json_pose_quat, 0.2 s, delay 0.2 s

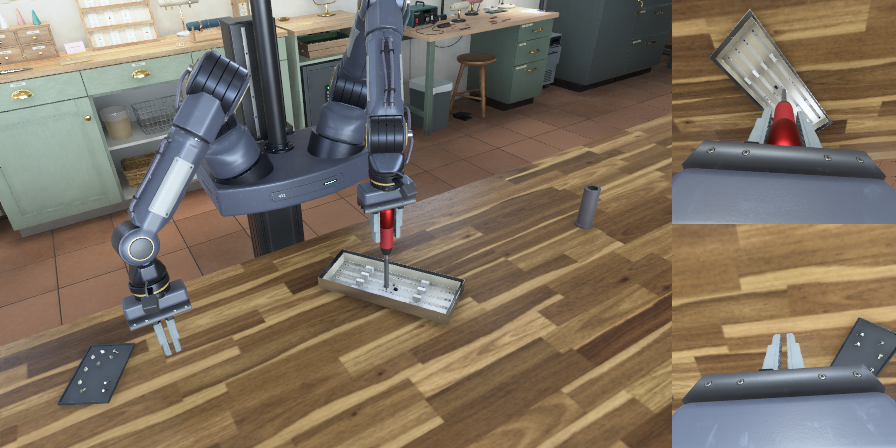R 475 -439 64, 17 2 -99, -1 -100 -2, 8. L 496 34 168, -1 1 -100, -16 -99 0, 35. Base. Camera 1233 -435 742, -77 37 -53, 46 89 -6
{"right": {"position": [0.475, -0.439, 0.064], "rotation": [0.009, -0.996, 0.004, -0.086], "gripper": 0.008}, "left": {"position": [0.496, 0.034, 0.168], "rotation": [0.002, -0.997, 0.080, 0.004], "gripper": 0.035}, "base": [0.000, 0.000, 0.000]}

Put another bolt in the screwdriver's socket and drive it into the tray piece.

{"right": {"position": [0.451, -0.534, 0.060], "rotation": [0.007, -0.975, 0.219, 0.018], "gripper": 0.009}, "left": {"position": [0.496, 0.034, 0.169], "gripper": 0.025}}
